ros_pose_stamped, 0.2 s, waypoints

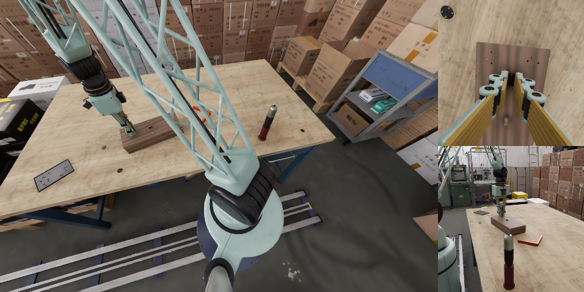R 666 -50 88, 0 0 -100, 84 -55 0, 13. Base. Camera 17 148 668, 29 -49 -82, -86 -51 0
pose: {position: {x: 0.6660, y: -0.0500, z: 0.0878}, orientation: {x: 0.880, y: 0.475, z: -0.002, w: 0.001}}
gripper: {position: 0.0131}
base: {forward: 0.0000, left: 0.0000, turn_left: 0.000}

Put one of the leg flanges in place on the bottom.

pose: {position: {x: 0.6713, y: -0.0480, z: 0.0940}, orientation: {x: 0.823, y: 0.568, z: -0.002, w: 0.001}}
gripper: {position: 0.0070}
base: {forward: 0.0001, left: 0.0000, turn_left: 0.000}
